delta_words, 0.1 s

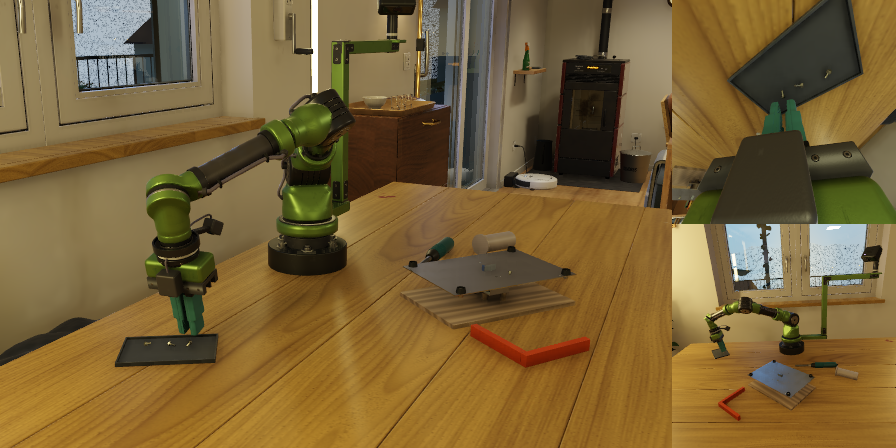R -227 447 1062, 7 98 20, -95 0 31, 10. Camera 1244, 0 26 97, 100 -1 0

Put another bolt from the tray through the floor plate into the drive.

R right 1 down 8 away 3 tipaway 0
